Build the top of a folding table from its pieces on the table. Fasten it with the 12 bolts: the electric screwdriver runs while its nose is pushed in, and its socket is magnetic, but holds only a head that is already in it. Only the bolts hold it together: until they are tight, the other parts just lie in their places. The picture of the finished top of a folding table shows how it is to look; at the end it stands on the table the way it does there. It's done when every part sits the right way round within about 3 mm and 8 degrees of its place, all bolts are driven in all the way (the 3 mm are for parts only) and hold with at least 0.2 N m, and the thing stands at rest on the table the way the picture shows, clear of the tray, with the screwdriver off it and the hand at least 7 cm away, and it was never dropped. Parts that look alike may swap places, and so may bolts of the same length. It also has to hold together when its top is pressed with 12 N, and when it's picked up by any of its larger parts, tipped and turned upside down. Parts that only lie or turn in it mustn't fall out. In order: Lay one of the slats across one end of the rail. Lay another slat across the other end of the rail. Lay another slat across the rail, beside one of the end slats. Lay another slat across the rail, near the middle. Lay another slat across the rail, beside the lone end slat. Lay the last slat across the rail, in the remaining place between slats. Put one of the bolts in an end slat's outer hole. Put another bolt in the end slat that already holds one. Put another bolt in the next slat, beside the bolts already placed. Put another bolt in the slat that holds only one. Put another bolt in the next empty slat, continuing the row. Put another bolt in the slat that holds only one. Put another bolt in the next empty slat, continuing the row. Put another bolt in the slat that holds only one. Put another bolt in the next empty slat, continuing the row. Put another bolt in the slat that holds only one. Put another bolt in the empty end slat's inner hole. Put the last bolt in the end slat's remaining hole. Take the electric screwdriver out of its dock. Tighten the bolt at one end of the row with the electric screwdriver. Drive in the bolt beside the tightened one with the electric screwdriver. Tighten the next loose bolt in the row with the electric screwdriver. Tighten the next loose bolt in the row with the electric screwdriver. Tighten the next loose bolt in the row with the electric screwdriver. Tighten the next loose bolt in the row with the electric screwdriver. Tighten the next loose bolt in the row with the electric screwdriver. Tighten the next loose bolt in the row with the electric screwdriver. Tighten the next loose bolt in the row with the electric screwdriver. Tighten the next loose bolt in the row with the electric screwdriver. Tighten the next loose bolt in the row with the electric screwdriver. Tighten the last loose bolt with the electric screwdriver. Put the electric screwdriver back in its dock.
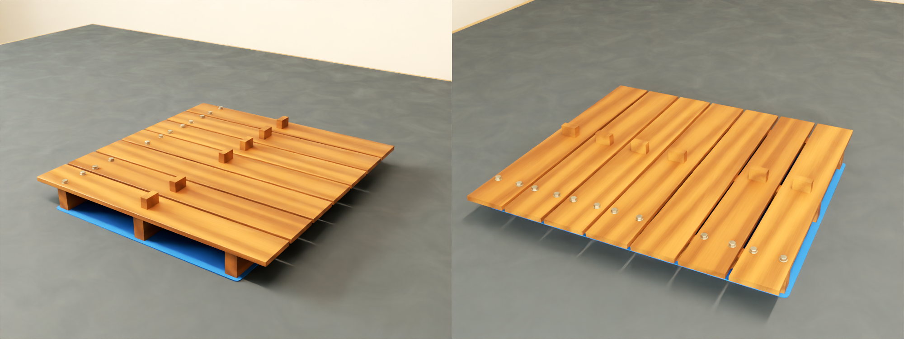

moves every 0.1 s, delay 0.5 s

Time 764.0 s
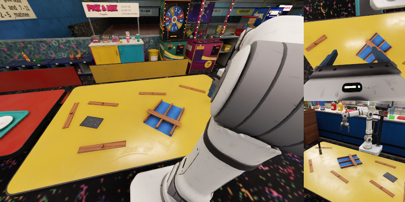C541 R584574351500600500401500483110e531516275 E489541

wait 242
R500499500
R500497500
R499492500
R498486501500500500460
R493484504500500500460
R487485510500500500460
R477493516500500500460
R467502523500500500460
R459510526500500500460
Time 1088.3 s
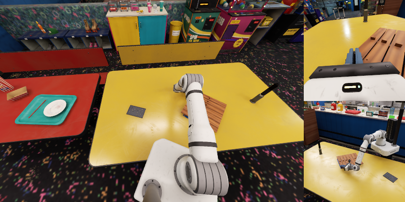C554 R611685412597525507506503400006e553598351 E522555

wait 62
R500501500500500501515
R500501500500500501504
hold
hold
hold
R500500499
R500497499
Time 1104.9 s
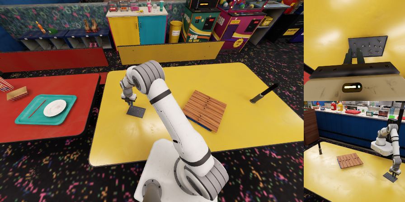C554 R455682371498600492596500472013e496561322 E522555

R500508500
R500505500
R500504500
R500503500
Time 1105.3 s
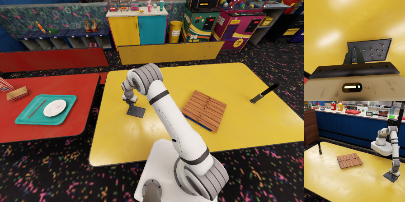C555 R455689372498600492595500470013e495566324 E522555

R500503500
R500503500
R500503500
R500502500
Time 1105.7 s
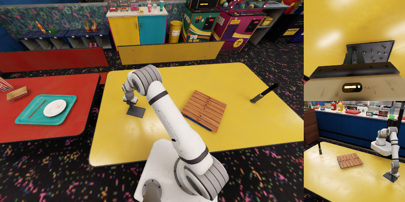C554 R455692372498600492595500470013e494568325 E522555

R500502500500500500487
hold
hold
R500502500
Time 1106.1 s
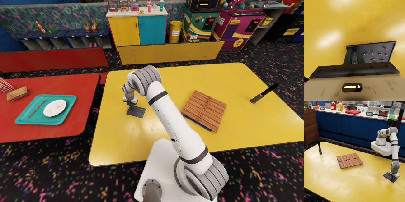C554 R455693373498600492595500470013e494569325 E522555

hold
hold
hold
hold
hold
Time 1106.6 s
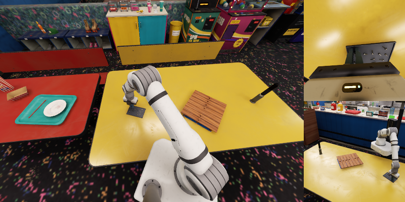C554 R455693373498600492595500470006e494569325 E522555

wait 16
R500501500
R500499500
R500493500
R501487501500501500500
R508482502500502498500
R517480504501504495500
R529480507501506492500
R540483508501508489500
R547485510502510487500
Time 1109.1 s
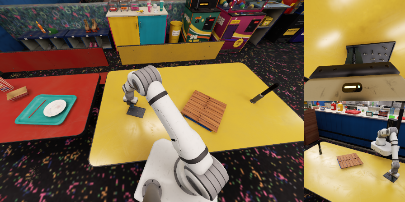C555 R455691372498600492595500470006e495567325 E522555

R551485511503511486500
R553486511504511486500
R553488513505511486500
R552490513505511486500
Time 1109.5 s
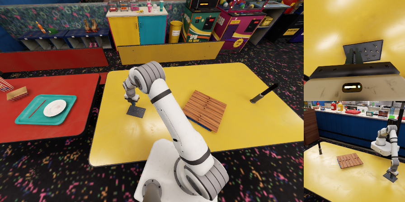C554 R464683375505600493593493463006e499561324 E522555

R552491513505511486500
R552492513506510486500
R552493513506510486500
R553493512507510486500
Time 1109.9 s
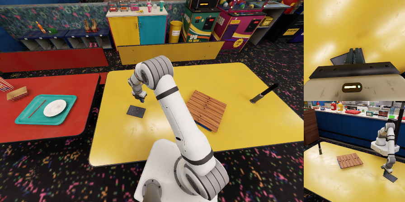C555 R485678379522597495583478449006e506557325 E522555

R554494511507510486500
R553494511508509486500
R553495512508509486500
R553496511509509486500
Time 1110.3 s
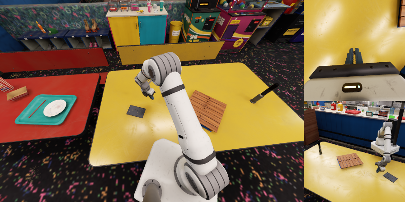C555 R506674384540592498569468435006e512556327 E522555

R553497510509509486500
R552499509510508487500
R552499509510508487500
R553500509510507487500
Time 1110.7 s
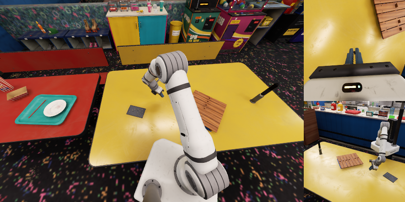C555 R527672389557583500553464423006e518557331 E522555

R553499511511507486500
R553500512511506487500
R553501511511506487500
R554502511512506487500
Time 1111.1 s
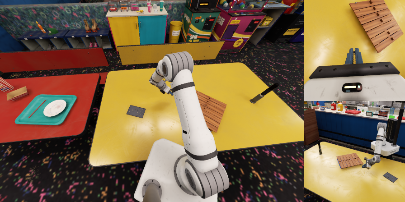C555 R549671393571571502536467413006e525560335 E522555

R554504512513505486500
R554506512513504487500
R551508512512504487500
R547510511511503489500
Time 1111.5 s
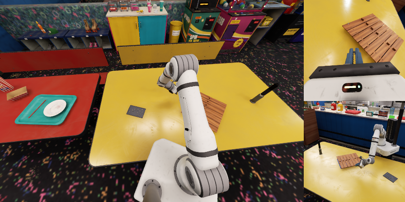C555 R570671397583556504521475406006e534566340 E522555

R540512510510502490500
R528513507507501493500
R516513504504501496500
R507510502502500498500
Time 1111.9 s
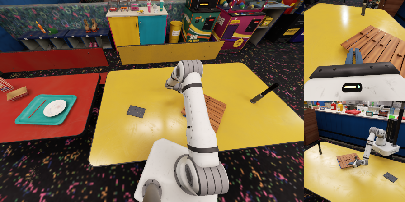C555 R592673402592539505510489401006e544577346 E522555

R503508500
R500505499
hold
R499500500
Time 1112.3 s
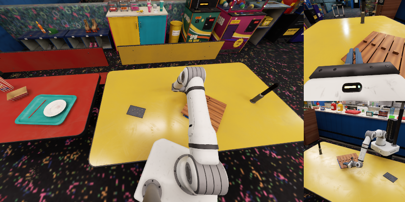C555 R606678406596527506506500400006e550588349 E522555

hold
hold
hold
hold
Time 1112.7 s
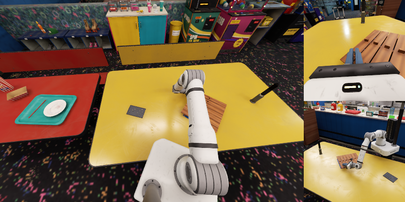C555 R608681406596526506506501400006e551590350 E522555

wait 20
R500501500
R500502501501500500500
R500503502502500500500
R500504502
R500504501
R500503500
R500502500
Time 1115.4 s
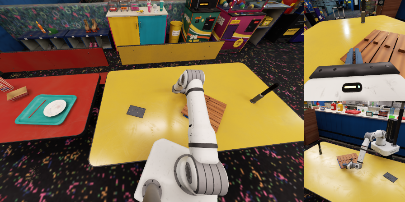C555 R608682406596526506506501400006e551590350 E522555

hold
R499501501
R499501500
hold
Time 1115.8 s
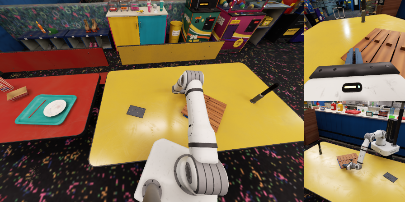C555 R608683406596526507506503400006e551592350 E522555

R499501499
hold
R500500499
hold
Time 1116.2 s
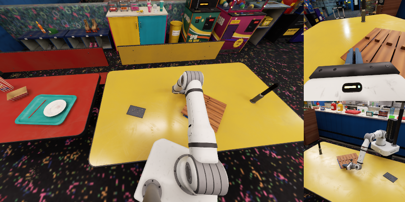C554 R608684407596525507506503400006e551593351 E522555

R501500499
R501500499
R501500500
hold
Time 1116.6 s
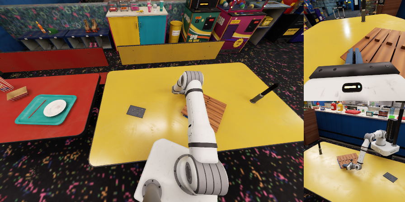C555 R607684406596526507506503400006e551593350 E522555

R501501501
hold
R500501500
R500501500
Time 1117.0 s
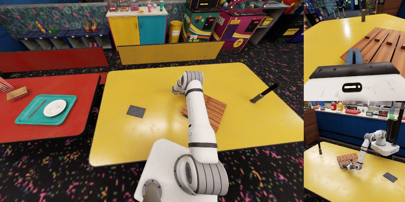C555 R608684406596526507506503400006e551593350 E522555

R500502499
hold
R500501500
R500502500
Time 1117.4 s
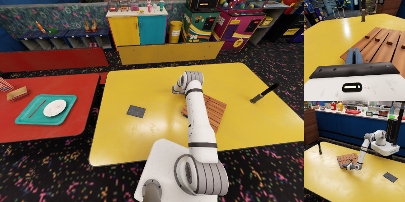C555 R608684406596526507506503400006e551593350 E522555

R500501500
hold
hold
hold
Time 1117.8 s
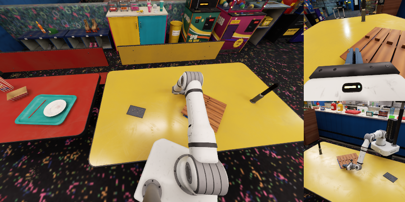C554 R608685406596526507506503400006e551594351 E522555

hold
hold
hold
hold
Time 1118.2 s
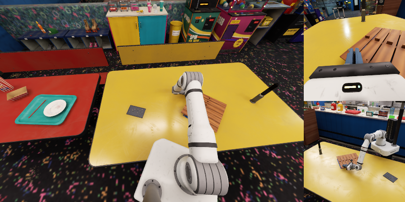C554 R608685407596525507506503400006e551594351 E522555

hold
hold
hold
hold
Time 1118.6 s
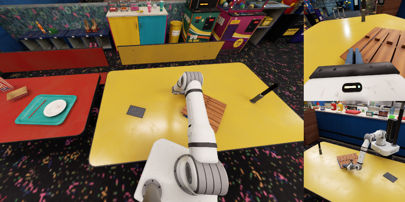C554 R608685407596525507506503400006e551594351 E522555

hold
hold
hold
hold
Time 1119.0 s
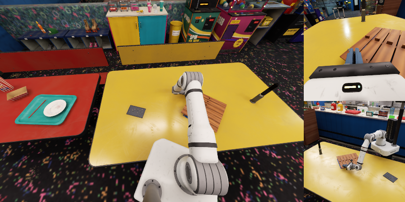C554 R608685407596525507506503400006e551594351 E522555

hold
hold
hold
hold
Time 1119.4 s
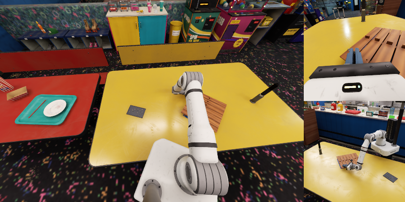C554 R608685407596525507506503400006e551594351 E522555

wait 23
R500501500500500501515
R500501500500500501504
hold
hold
hold
R500499499
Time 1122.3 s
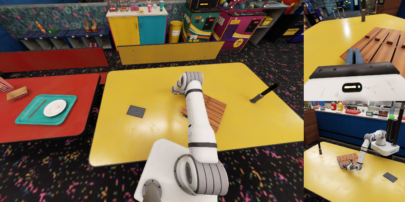C554 R608685407596526507506503400006e551594351 E522555

R500495499
R499490499
R494486498501501501503
R486485496503501504500
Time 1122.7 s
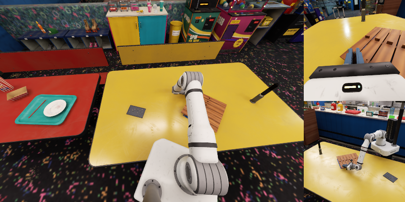C554 R608685407596526507506503400010e551593351 E522555

R473484493505502507500
R460484490508502510500
R450486488510503513500
R447487487510505514500
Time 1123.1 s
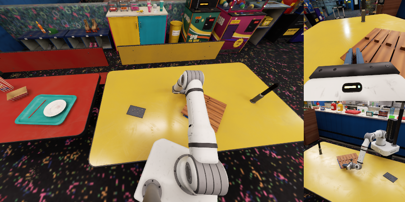C555 R607682406596527506506503400010e550590350 E522555

R447489485510506515500
R447492484510506515500
R447495483510506515500
R447496484509507515500
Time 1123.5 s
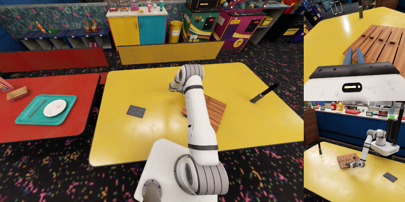C555 R592675402592538508502514401013e543577346 E522555

R446496485509507515500
R446497485509508515500
R446498484508508515500
R447499484508508515500
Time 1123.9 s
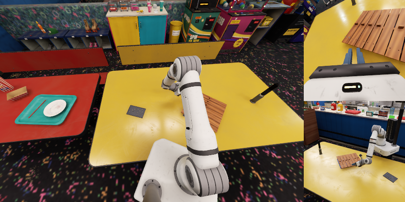C554 R570671396583556508490528404013e532564339 E522555

R447500485507509515500
R447502484507509515500
R446502485507510516500
R445501485506510516500
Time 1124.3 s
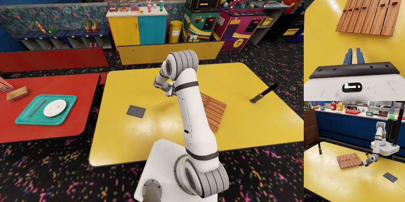C555 R548670389570571508474536410013e524555332 E522555

R444500486505510516500
R444501486505510515500
R445502485505511515500
R446505484504511516500
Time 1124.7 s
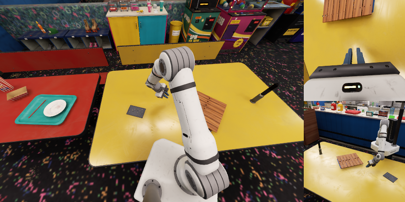C555 R527670383555583508455538419013e517550325 E522555

R446507484503511516500
R445507485503511515500
R445507486502511515500
R447509486502511515500
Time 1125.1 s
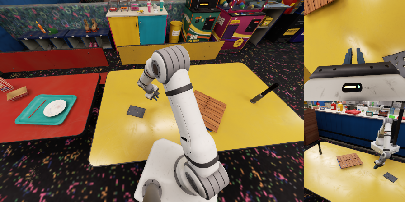C555 R504670377538592508437532430013e511547319 E522555

R449511486501511515500
R450514486500511514500
R456515487500509513500
R466514490500507510500
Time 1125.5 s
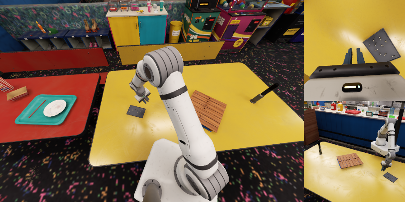C554 R482672370519598508421520442013e505547315 E522555

R479511494500505506500
R490507498500502503500
R497504500
hold
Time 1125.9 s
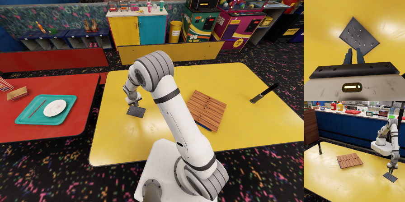C555 R463677364501600507411504455013e499549314 E522555

hold
hold
R500500500
hold
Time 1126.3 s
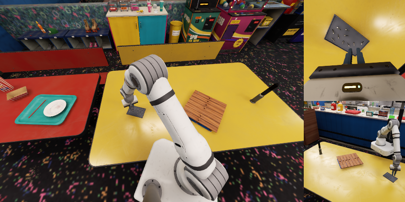C555 R457681363496600507409499459013e496552314 E522555

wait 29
R500500500500500500503
R501503499
R502507498
R503514496500499500500
R502518495500499500495
R502517496500499500500
R501513498
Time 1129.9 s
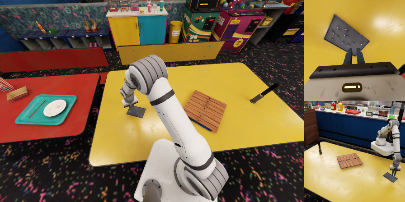C555 R457681363496600507409499459013e496552314 E522555

R501510500
R500507500
R500505500
R500504500
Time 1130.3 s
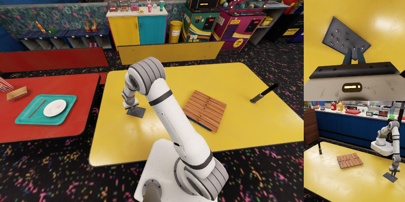C555 R458688361496600507409499458011e495555316 E522555

R500504500
R500504500
R500503499
R500502500
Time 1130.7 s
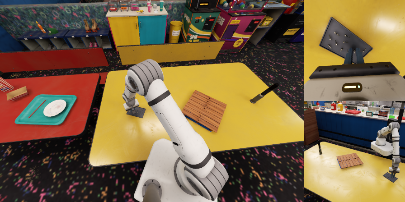C555 R458691361496600507410499457011e494557317 E522555

R500502500
R500502500500500500489
hold
hold
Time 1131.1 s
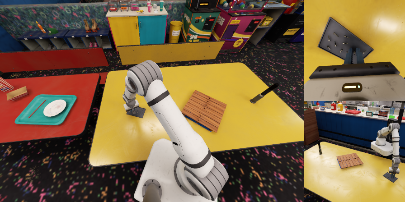C555 R458693361496600507410499457011e493559318 E522555

hold
hold
hold
hold
hold
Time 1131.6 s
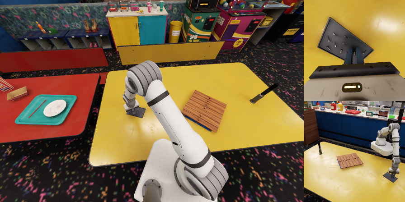C554 R458693361496600507410499457006e493559318 E522555

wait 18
R500500500
R500498500
R501493500
R502486501500499500500
R509481503500498498500
R519479505500496495500
R532480509500493491500
R542482512500491488500
R549485514499490486500
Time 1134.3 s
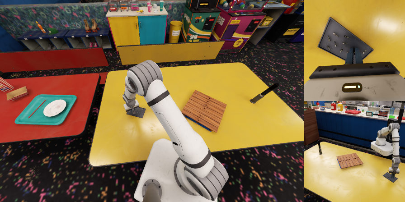C555 R459691361496600507410499457006e494557317 E522555

R552486513499489485500
R552488513498489485500
R552489514498489485500
R553491516497489484500
